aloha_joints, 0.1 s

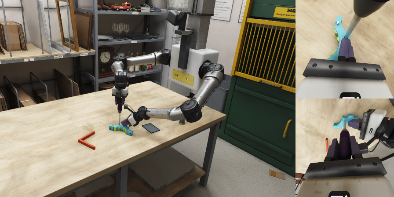R joints 82 25 -86 89 -97 91 -159, 562 -86 201, 0 0 -100, -67 74 0, 30. L joints 68 22 -103 93 24 -27 53, 546 -55 56, 46 -64 -61, -81 -59 0, 0. Torso joints 321. Base. Camera 1319 1095 834, -59 -71 -39, -78 62 7
[1.182, 0.385, -1.789, 1.625, 0.427, -0.478, 0.933, 0.00, 1.435, 0.435, -1.501, 1.553, -1.692, 1.581, -2.767, 0.31, 0.321, 0.000, 0.000, 0.000]

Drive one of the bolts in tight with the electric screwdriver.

[1.172, 0.381, -1.798, 1.614, 0.428, -0.481, 0.933, 0.00, 1.434, 0.436, -1.502, 1.559, -1.694, 1.582, -2.762, 0.00, 0.321, 0.000, 0.000, 0.000]
